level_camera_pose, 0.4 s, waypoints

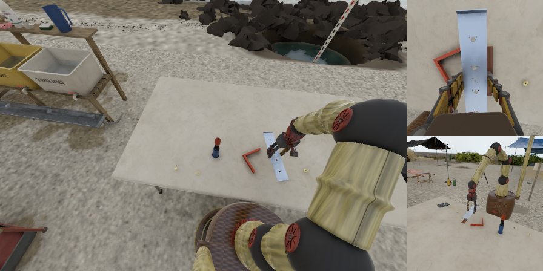R 420 817 385, 0 100 0, 100 0 4, 61. Base. Camera 946, 0 85 53, 100 0 0
R605704346500600500600500504061 B500500500

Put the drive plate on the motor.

R606715347501600500600499504055
